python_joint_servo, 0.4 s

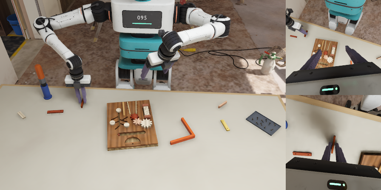R joints 62 73 -87 120 -110 73 -134, 345 -327 23, 0 0 -100, -7 100 0, 17. L joints 103 25 -93 74 -51 100 -97, 433 74 296, -41 -24 -88, -48 87 -2, 104. Torso joints 359. Base. Camera 1364 76 975, -75 -4 -66, -6 100 0
right.servo_j([1.082, 1.280, -1.522, 2.099, -1.912, 1.281, -2.347])
right.gripper.move(0.017)
left.servo_j([1.799, 0.432, -1.616, 1.296, -0.881, 1.745, -1.699])
left.gripper.move(0.104)
torso.move(0.359)
base.move(0.000, 0.000, 0.000)

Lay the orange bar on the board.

right.servo_j([1.092, 1.286, -1.515, 2.109, -1.901, 1.295, -2.347])
left.servo_j([1.545, 0.740, -1.606, 1.554, -0.615, 1.348, -1.512])
torso.move(0.347)
